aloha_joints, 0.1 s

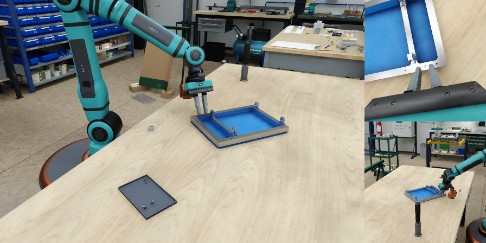R joints -12 -12 131 -29 51 -103, 542 18 40, 29 -32 -90, -74 -67 0, 20. Base. Camera 812 -1023 518, -29 85 -44, 94 33 0
[-0.211, -0.203, 2.287, -0.503, 0.885, -1.806, 0.18, 0.000, 0.000, 0.000]

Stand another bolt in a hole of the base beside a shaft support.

[-0.211, -0.203, 2.287, -0.503, 0.885, -1.806, 0.19, 0.000, 0.000, 0.000]
